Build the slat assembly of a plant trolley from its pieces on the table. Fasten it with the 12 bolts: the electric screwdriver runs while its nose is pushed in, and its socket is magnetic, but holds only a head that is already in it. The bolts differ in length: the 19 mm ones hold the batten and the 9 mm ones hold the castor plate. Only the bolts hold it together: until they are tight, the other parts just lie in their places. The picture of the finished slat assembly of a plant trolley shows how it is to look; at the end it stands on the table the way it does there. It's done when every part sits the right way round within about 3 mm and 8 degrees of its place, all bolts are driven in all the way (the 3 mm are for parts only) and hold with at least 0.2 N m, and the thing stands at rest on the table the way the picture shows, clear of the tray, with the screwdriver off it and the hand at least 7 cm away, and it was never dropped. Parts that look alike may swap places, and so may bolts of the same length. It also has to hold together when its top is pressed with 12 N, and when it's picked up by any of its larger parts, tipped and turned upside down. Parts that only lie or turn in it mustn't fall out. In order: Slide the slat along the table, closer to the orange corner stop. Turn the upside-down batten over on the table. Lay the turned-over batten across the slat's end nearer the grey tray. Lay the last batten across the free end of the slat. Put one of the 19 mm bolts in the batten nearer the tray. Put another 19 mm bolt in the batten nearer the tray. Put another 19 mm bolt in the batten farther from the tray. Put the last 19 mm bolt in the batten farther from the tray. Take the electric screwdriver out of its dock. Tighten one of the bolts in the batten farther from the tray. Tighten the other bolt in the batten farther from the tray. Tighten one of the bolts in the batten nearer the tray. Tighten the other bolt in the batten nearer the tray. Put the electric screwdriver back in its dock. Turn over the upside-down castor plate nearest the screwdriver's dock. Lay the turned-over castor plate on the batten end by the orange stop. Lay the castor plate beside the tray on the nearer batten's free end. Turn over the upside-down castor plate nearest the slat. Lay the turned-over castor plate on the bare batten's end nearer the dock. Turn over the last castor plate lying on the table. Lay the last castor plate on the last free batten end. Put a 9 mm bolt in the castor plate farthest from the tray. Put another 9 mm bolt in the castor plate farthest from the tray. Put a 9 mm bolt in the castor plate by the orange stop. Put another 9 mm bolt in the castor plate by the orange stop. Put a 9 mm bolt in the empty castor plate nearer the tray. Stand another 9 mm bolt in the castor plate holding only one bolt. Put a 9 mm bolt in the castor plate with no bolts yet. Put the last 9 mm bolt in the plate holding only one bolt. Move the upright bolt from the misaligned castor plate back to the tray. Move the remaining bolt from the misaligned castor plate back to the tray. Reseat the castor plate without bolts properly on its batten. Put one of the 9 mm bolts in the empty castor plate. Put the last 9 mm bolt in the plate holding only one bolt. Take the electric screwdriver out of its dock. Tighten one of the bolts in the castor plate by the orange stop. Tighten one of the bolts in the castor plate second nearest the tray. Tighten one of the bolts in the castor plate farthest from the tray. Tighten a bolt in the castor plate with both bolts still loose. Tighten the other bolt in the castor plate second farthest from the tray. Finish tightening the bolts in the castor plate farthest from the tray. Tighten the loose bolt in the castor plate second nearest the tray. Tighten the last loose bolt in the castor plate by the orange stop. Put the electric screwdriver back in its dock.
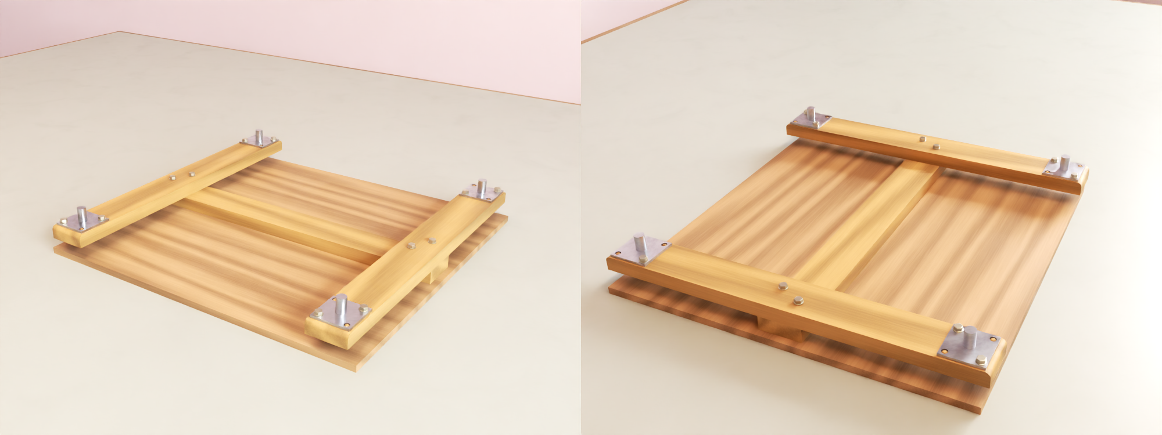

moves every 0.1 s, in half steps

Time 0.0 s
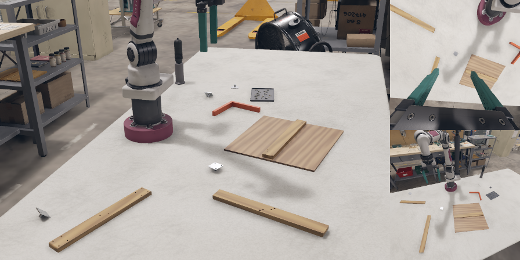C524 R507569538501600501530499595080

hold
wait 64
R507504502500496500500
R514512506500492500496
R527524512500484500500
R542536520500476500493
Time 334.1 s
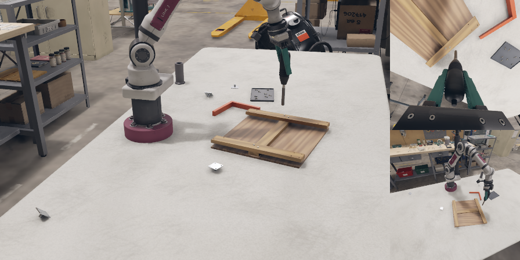C524 R575616631525597506474500596035

R488478590497460503500
R485478597499458503500
R481480598499458503500
R477484600499458503500
R474484598499458503500
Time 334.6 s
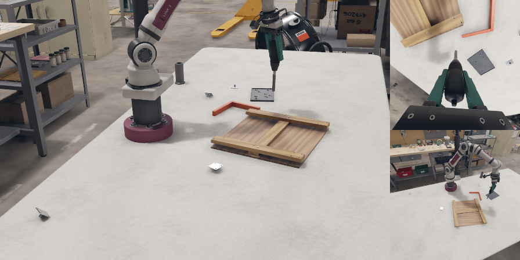C524 R570611657519597512439502580035

R472482597501458502500
R467482596501456502500
R461484596501456502500
R456484594501458502500
R453486590501458502500
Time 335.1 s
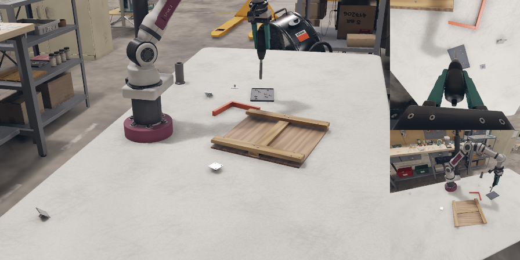C524 R559607682512598517414502550035

R449488590501458502500
R444488589501458502500
R441486586501458502500
R438486582501458502500
R435486579501458502500
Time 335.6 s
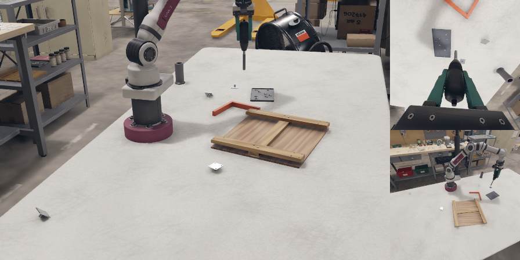C524 R543604704503598519401501514035

R431488574503458503500
R428490571503458503500
R426492572503458501500
R423492568503458501500
R419494563503458503500
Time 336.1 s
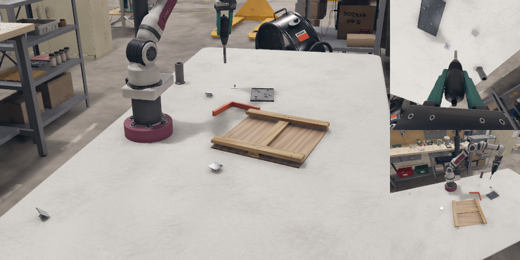C524 R523601723494598520403499475035

R416496560503460503500
R416496558503460503500
R414496554503458503500
R413498549503458503500
R409496543505460503500
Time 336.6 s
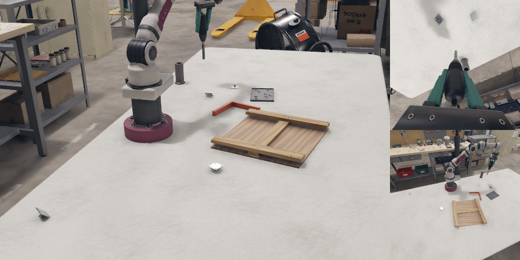C524 R500601737485597518419498441035

R408496540505460503500
R408496535503460503500
R412502532503464503500
R425514528503470503500
R443528520503476503500
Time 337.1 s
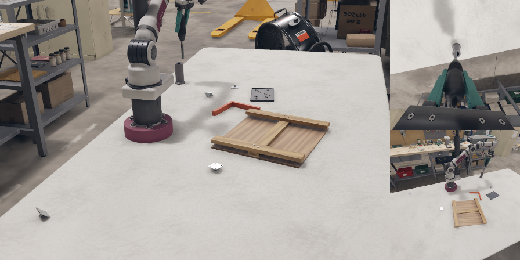C524 R477603745478596514443499418035

R466544511503486501500
R485556505
R496562501500498500500
R502562499
R502558499
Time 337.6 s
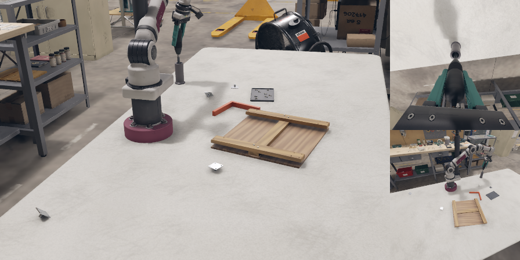C524 R474618746477596514447499415035

R502546499
R500536500
R502528499
R500522500
R500518500
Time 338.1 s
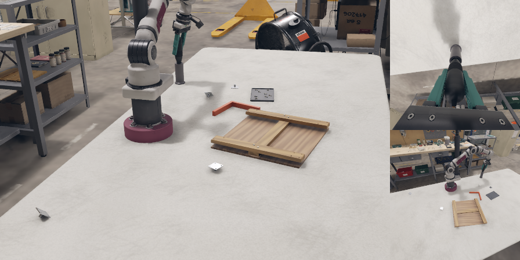C524 R474627746477596514446499416035

R500514500
R502508499
R502504499
R499502498
hold
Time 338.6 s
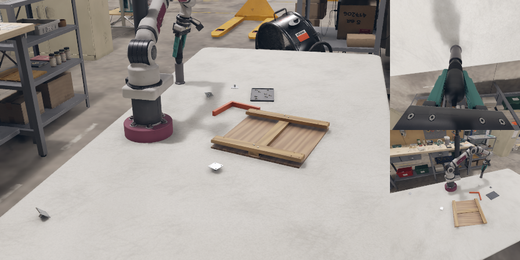C524 R474630746477596514446500416035

R501500497
hold
hold
hold
R502502499500500500524
hold
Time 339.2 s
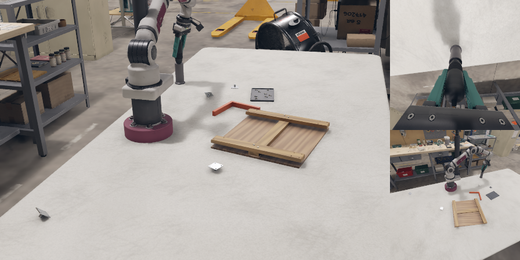C524 R474630746476596515446500416035

hold
hold
hold
hold
hold
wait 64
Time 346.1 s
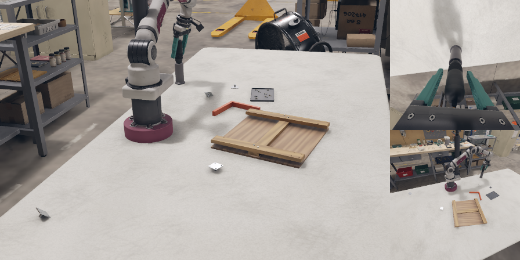C524 R474630746477596514446500416059

R503498497
R508496493
R519488488
R532480482
R540472475
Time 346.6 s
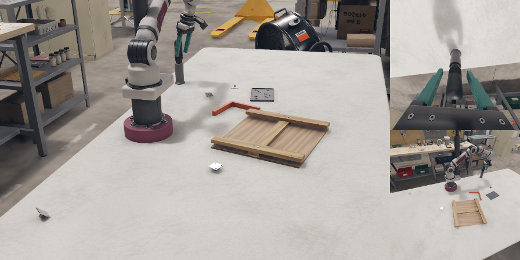C524 R479627743477596515446500416059

R543466472498502501505
R543470470496510499500
R540480468493520498500
R541494464489530497500
R540510460487542498503
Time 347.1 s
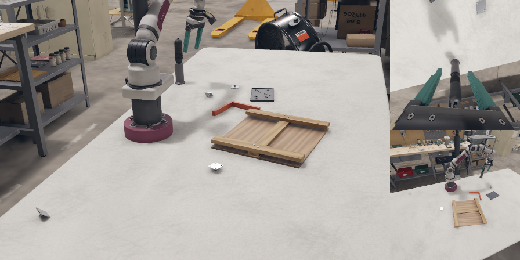C524 R491622734480597513432496427067

R537524457484550497500
R534530456484552497503
R534532454484552497500
R529534453486554496503
R526536450488554495500
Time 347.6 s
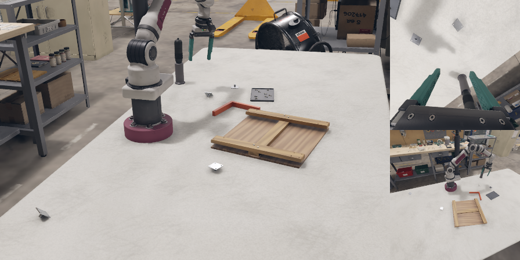C524 R500630722488599509405491469073

R525538446488554495500
R522538445488556495500
R520540443488556495500
R517544442490554495500
R515546441492554494505
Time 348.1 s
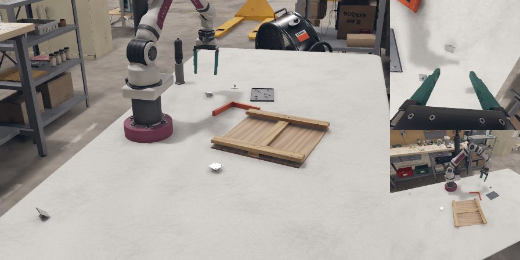C524 R506641707495600504402495520073

R512544444492554496500
R509540449492548496500
R508534458494538495500
R503524470497526497500
R502514485497514499500
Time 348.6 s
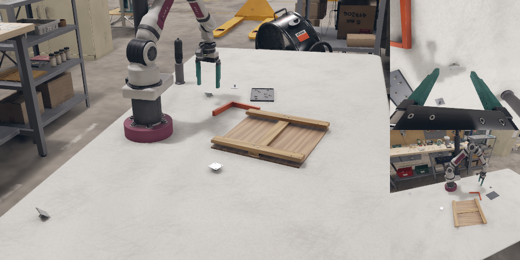C524 R508650696499600501415499553078

hold
hold
R500500500500500500500
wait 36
R500500500500498500492
R499500498500496500500
R499502498500490500480
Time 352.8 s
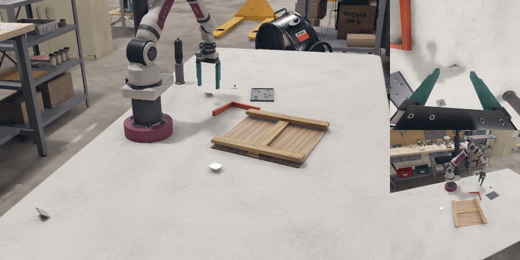C524 R508651696499600500415499552071

R499504496500484500500
R496506495500480500490
R496508495500480500500
R499512496500482500497
R499518496500488500500
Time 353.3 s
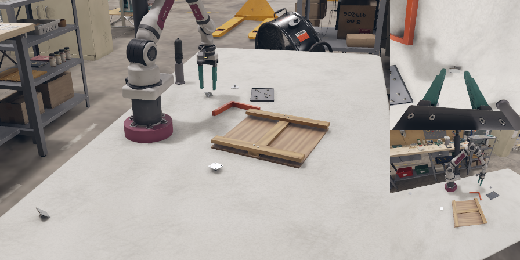C524 R507653695499600500407499538045

R499520498500494500500
R499520498
R500516500
R500512500
R500508500
